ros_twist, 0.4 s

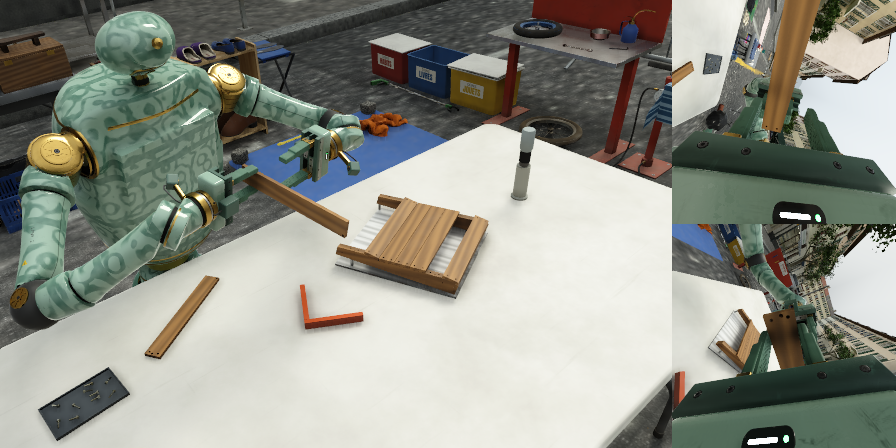R 452 -29 331, -1 100 -6, 16 6 99, 38. L 493 33 332, 0 -100 0, 18 0 98, 60. Base. Camera 1212 -689 893, -52 63 -57, 80 60 -6

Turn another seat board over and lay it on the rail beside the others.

right_twist: {linear: {x: -0.007, y: 0.032, z: 0.021}, angular: {x: 0.11, y: 0.04, z: 0.01}}
right_gripper: {position: 0.029}
left_twist: {linear: {x: 0.000, y: 0.000, z: 0.000}, angular: {x: 0.00, y: 0.00, z: 0.00}}
left_gripper: {position: 0.060}
cmd_vel: {linear: {x: 0.000, y: 0.000}, angular: {z: 0.000}}
